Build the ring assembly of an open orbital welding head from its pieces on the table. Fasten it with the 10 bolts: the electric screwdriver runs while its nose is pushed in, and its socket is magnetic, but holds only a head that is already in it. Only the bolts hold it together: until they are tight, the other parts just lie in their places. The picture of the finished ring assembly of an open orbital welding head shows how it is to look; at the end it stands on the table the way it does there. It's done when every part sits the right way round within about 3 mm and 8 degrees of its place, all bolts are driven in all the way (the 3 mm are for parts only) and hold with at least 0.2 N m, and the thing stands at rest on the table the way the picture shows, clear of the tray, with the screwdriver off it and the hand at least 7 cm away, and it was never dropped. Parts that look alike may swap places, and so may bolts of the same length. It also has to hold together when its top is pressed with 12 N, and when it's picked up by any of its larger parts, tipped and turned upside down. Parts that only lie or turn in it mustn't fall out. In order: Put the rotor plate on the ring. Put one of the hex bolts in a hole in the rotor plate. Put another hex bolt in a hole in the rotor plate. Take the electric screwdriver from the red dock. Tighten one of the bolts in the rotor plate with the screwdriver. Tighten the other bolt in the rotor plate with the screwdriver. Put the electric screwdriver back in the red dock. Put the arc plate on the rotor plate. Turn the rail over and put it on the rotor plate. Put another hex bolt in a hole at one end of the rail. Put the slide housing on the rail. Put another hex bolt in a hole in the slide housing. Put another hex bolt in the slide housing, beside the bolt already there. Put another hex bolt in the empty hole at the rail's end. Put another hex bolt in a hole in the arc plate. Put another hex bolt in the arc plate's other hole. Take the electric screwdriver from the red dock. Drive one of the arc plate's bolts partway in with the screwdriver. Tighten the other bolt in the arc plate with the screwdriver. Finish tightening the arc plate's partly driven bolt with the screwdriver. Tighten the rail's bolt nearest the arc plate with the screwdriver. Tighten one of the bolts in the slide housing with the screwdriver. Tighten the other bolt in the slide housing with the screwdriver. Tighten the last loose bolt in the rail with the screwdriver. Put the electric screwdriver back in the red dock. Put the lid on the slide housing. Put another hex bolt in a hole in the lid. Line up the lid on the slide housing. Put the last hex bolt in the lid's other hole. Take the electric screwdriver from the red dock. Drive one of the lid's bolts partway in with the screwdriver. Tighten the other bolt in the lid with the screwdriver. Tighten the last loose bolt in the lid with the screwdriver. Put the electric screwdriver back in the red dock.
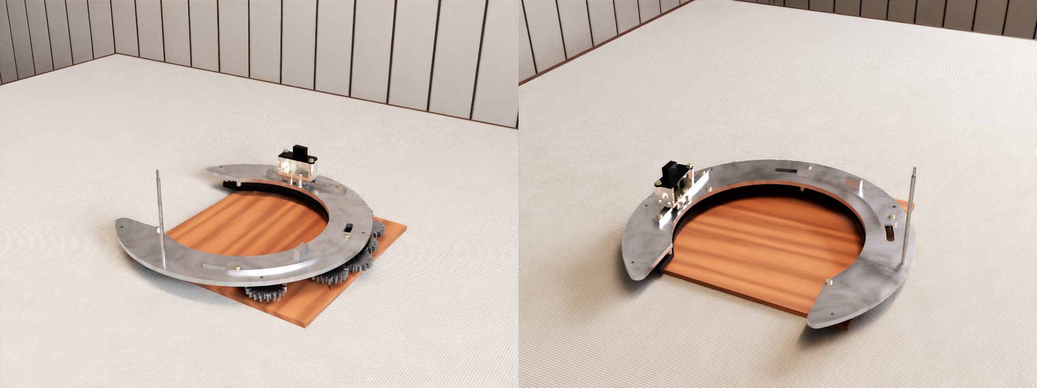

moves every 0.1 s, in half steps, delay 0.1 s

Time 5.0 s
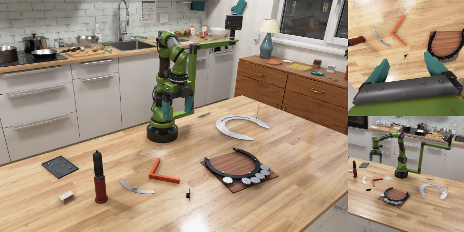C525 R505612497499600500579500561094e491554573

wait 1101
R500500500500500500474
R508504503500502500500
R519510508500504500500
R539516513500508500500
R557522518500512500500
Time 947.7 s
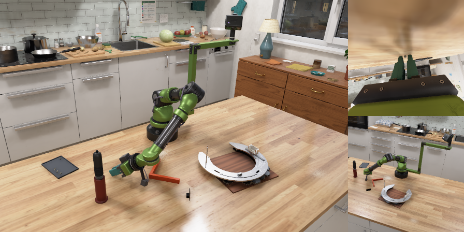C525 R439682501426558534459500409012e521599526

hold
R500500500500500500488
hold
hold
hold
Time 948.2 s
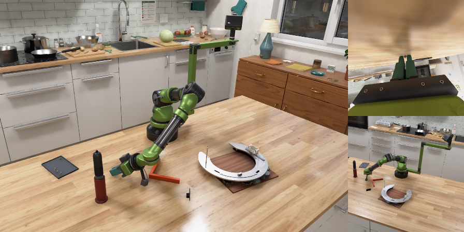C525 R439682501426558533459500409007e521599526

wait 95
R500498500
R504488498
R512474495
R520452496498498496500
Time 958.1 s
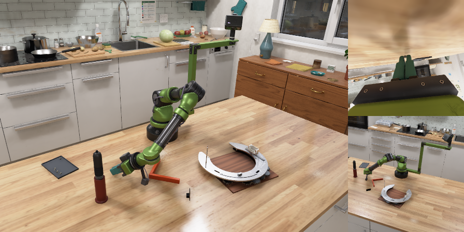C525 R439680500426558533459500409006e521598526

R524432496497496492500
R530420500495494486500
R534412503493494483500
R540412505493492481500
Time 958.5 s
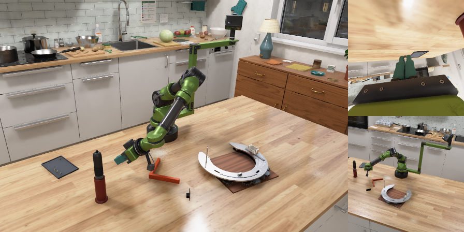C525 R445664500430565528463500407006e522586535

R546416504494490479500
R556428498494492479500
R569440495494492479500
R581456492494490477500
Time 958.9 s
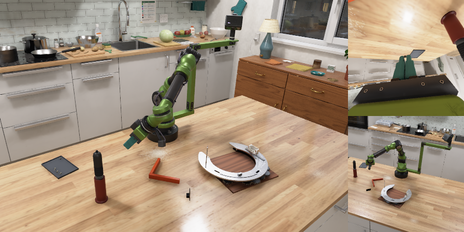C525 R457647500439577519469500405006e517569551

R589468491496490478500
R593480491496492480500
R593490491495492482500
R595498493495492482500
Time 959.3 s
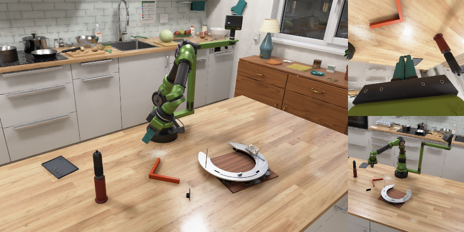C525 R477640498451587512476500403006e514562562

R597500495497492482500
R598500498497494482500
R600500500497494482500
R598498504497492482500
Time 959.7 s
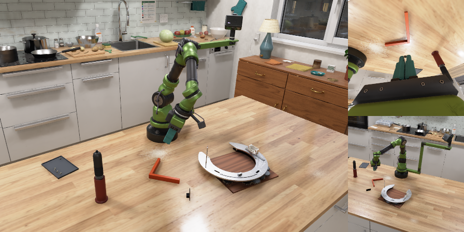C525 R498640496463593507482500402006e515561565

R596498507497492482500
R596498507497494482500
R595498511497494484500
R595500515497492484500
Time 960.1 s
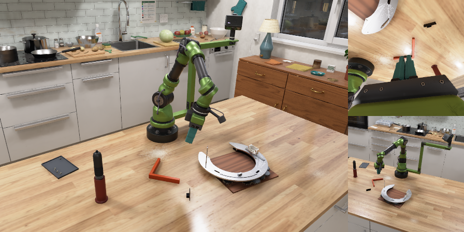C525 R520640498475597503487500401006e517561568

R597502520497492484500
R594502525499494484500
R592502527499494484500
R590502529499494484500
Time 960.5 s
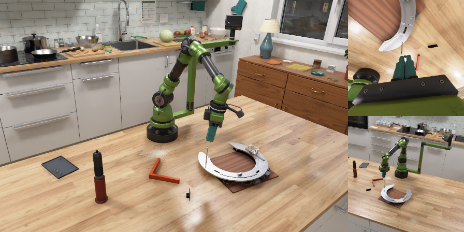C525 R541640502487599501493500400006e519561571

R590504531499494484500
R590504533499494484500
R590504531499494484500
R592506531499492484500
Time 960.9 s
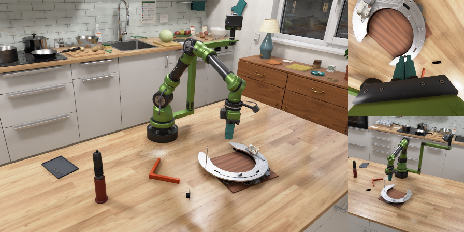C525 R562641509499600499497499400006e522562573

R592508529501492482500
R590516529502492480500
R590524529500492480500
R586534529500492478500
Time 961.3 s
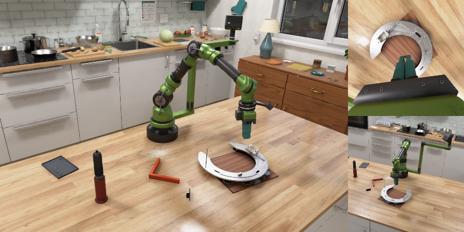C525 R582644516512599500504500400006e527565573

R576546526502490476500
R559562519502490474500
R543570511502490474500
R532568506504490478500
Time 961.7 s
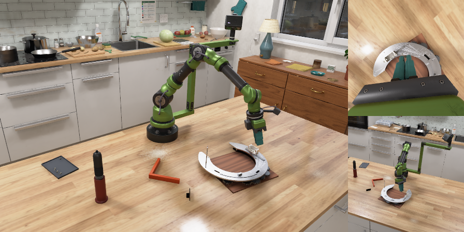C525 R598655521530595503511500401006e532568572

R522564504503492484500
R514552503501496488500
R508542503501498492500
R504530502500498496500
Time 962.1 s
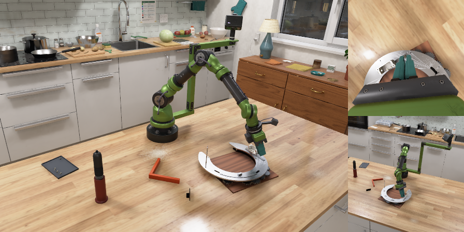C525 R602668522540591506516500401006e534572566

R500520500
R500510500
hold
R498500500
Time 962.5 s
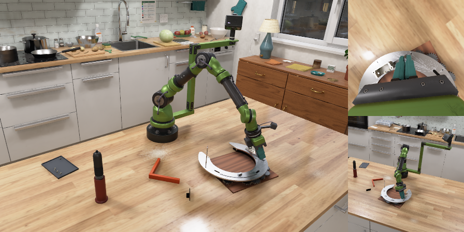C525 R603672522541591507516500401006e536574564

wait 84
R500502500
R502504502
R502506502
R500506502
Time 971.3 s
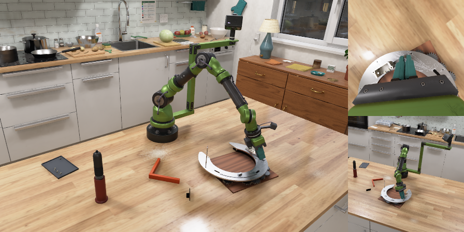C525 R603672522541591507516500401006e536574564

R500506500
hold
hold
R502500500
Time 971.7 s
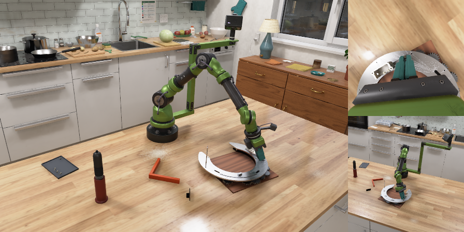C525 R603674522541591507516500401006e536575563

R500502502
hold
R498502500
hold
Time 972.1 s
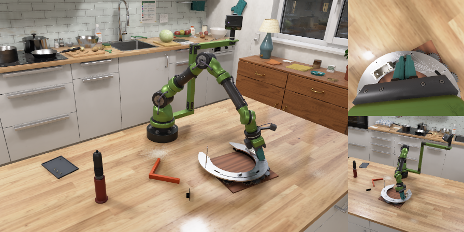C525 R603674522541591506516500401006e536575563

R500500498
hold
hold
R502502500
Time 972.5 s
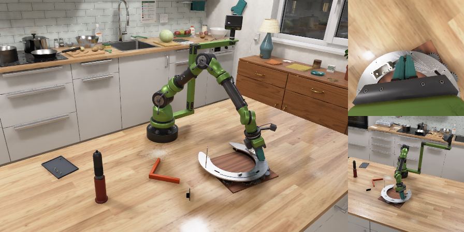C525 R603674522541591507516500401006e536575563

hold
R500502500
hold
hold
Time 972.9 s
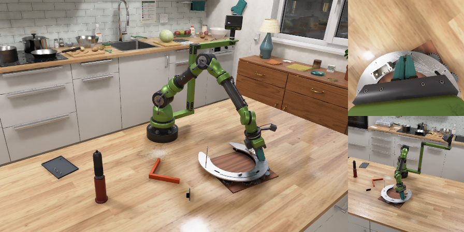C525 R603674522541591507516500401006e536575563

hold
hold
hold
hold
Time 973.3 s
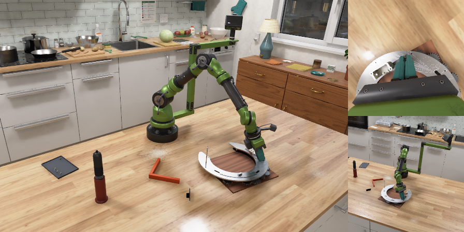C525 R603674522541591507516500401006e536575563

hold
hold
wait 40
R500502500
hold
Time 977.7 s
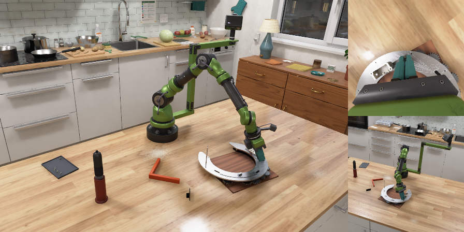C525 R603674522541591507516500401006e536575563

hold
hold
hold
hold
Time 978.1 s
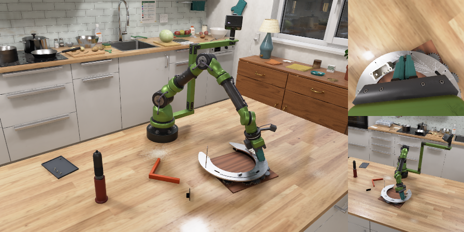C525 R603675522541591507516500401006e536575563

hold
hold
hold
hold
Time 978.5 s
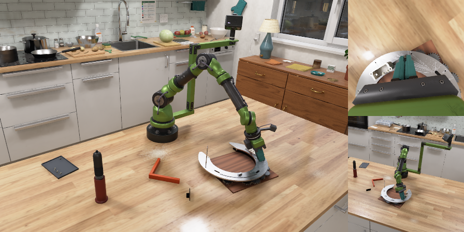C525 R603675522541591507516500401006e536575563

R500500500500500500514
R500500500500500500504
hold
hold
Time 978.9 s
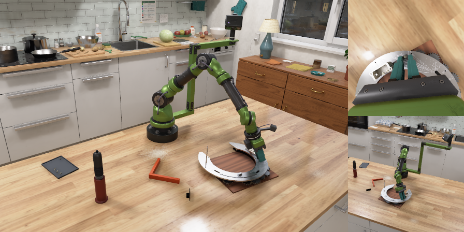C525 R603675522541591506516500401020e536575563

hold
hold
hold
hold
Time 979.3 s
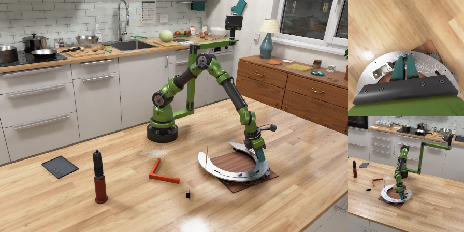C525 R603675522541591507516500401010e536575563

hold
hold
hold
hold
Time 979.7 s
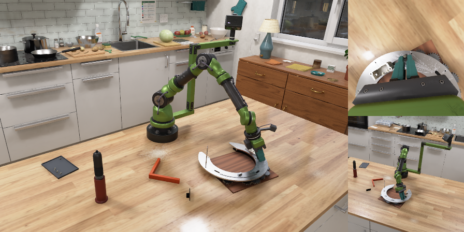C525 R603675522541591507516500401010e536575563

hold
hold
hold
hold
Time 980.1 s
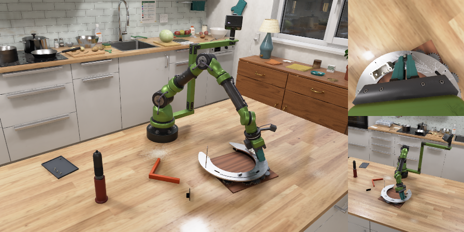C525 R603675522541591507516500401010e536575563

hold
hold
hold
hold
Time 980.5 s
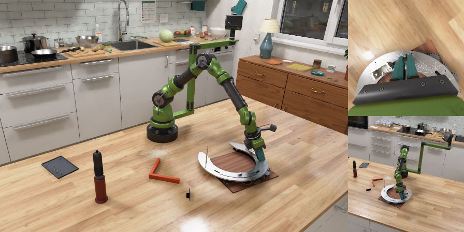C525 R603675522541591507516500401010e536575563

hold
hold
hold
hold
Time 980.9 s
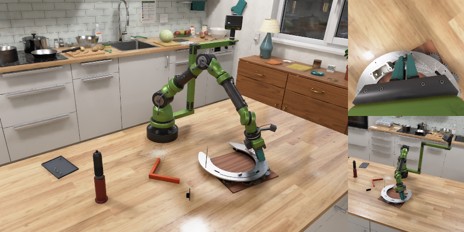C525 R603675522541591507516500401010e536575563

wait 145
R498490500
R496476500500498500500
R492456501500490502500
R488440503498482506500
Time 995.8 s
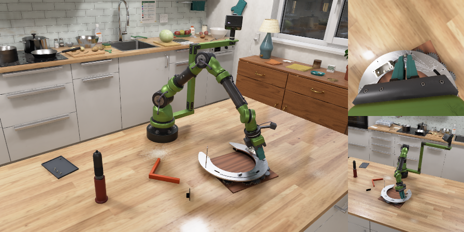C525 R602671522541591507518500402010e535574564

R486434505497470510500
R485438509495458514500
R483454509493452515500
R485472511493450515500
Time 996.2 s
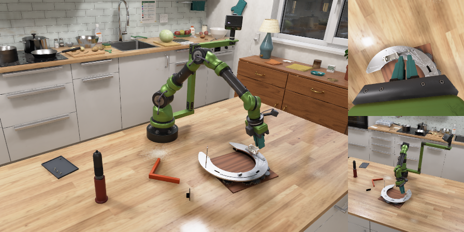C525 R599657523531594513543499410010e532570566

R485488511491450515500
R483496511489448513500
R483500513489448511500
R483502513487450511500
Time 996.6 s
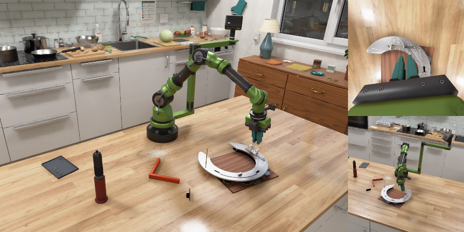C525 R595654526514598515575499433010e532571566

R485500511485450509500
R485496511485452507500
R487494509487458507500
R489492507490464505500
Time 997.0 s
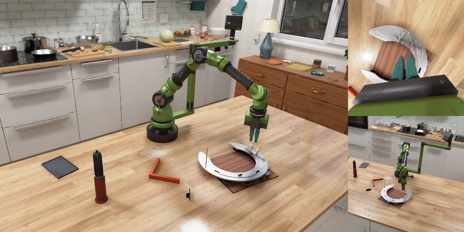C525 R592654528503600508594499466010e532570568

R490494505490470503500
R492494505492476501500
R494494504494482500500
R496496502496488500500
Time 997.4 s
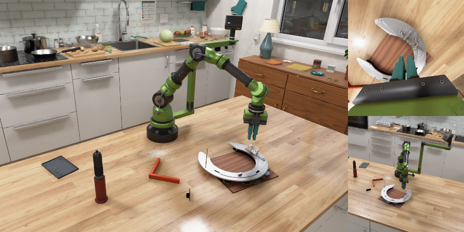C525 R590652530500600501599500487010e530568570

hold
hold
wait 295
R498500500
R492498495498502500500
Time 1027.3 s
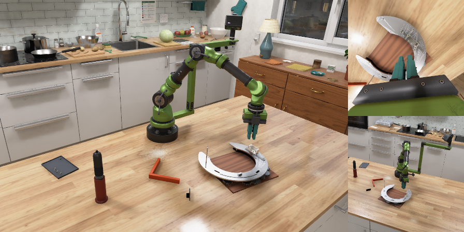C525 R589652530500600500600500490010e529567571

R483496491498506502500
R463490481496512502500
R444484470494518502500
R429480462492524501500
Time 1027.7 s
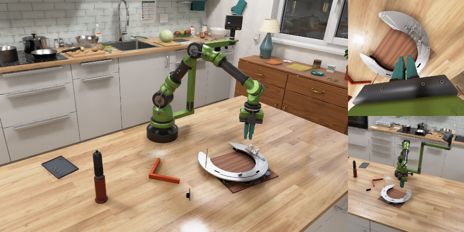C525 R583650526499600497599500484010e527565572

R419478458490526501500
R417476453490526503500
R419476456490526505500
R419476458490526505500
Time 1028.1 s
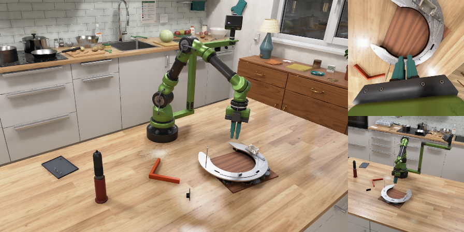C525 R566645517497599490594500465010e517560574

R417478457492528505500
R415482459492528505500
R413486463489530507500
R412490465489530507500
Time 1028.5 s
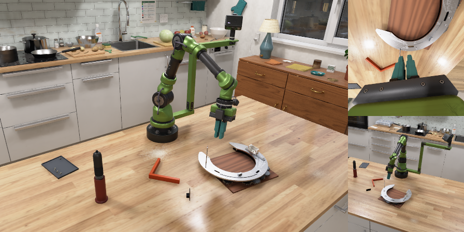C525 R547641508490598484584500445010e510557575

R410494467491530509500
R410498469491532509500
R412500471491532509500
R410498471491532511500
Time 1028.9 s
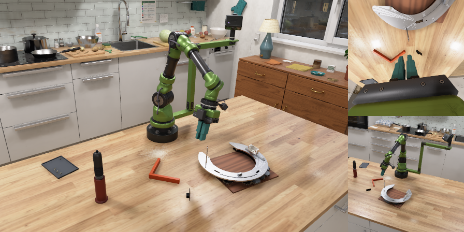C525 R527640501480596481568500427010e505555576

R410498473491532511500
R410498477493532511500
R409498481495534512500
R407500485495534512500
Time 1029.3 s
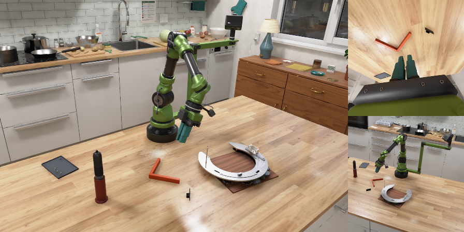C525 R506639496467593482548500412010e503555575

R405502489495532512500
R406502495495532514500
R410500499495534514500
R409500503497534514500
